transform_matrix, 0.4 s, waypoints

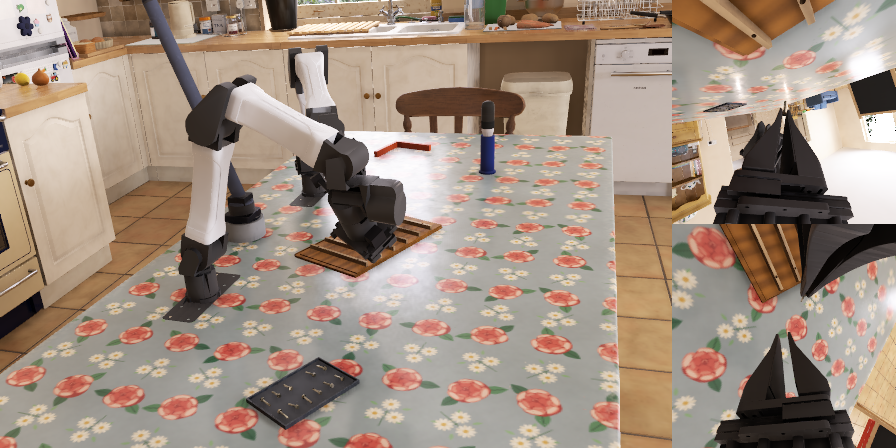R 367 -211 866, 5 59 -81, 55 66 51, 12. L 357 -132 854, 58 -56 -59, 81 47 35, 6. Camera 767 -1321 1389, -34 86 -38, 94 34 -7
right matrix: -0.835 0.547 0.052 0.367 0.469 0.661 0.585 -0.211 0.286 0.513 -0.809 0.866; gripper: 0.012
left matrix: -0.083 0.809 0.582 0.357 0.681 0.472 -0.560 -0.132 -0.727 0.350 -0.590 0.854; gripper: 0.006

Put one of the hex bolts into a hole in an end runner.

right matrix: -0.879 0.453 0.152 0.338 0.474 0.789 0.391 -0.226 0.057 0.415 -0.908 0.850
left matrix: -0.278 0.851 0.445 0.347 0.718 0.492 -0.492 -0.119 -0.638 0.183 -0.748 0.839; gripper: 0.003
